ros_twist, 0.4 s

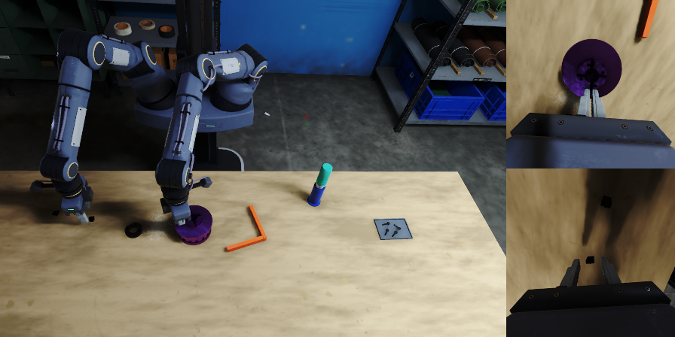R 555 -325 42, 0 0 -100, -99 -12 0, 40. L 611 -22 86, 0 1 -100, 95 30 0, 4. Base. Camera 1146 89 987, -63 10 -77, 6 99 8

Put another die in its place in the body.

right_twist: {linear: {x: 0.000, y: 0.000, z: 0.000}, angular: {x: 0.00, y: 0.00, z: 0.00}}
right_gripper: {position: 0.040}
left_twist: {linear: {x: 0.000, y: 0.000, z: 0.000}, angular: {x: 0.00, y: 0.00, z: 0.00}}
left_gripper: {position: 0.044}
cmd_vel: {linear: {x: 0.000, y: 0.000}, angular: {z: 0.000}}
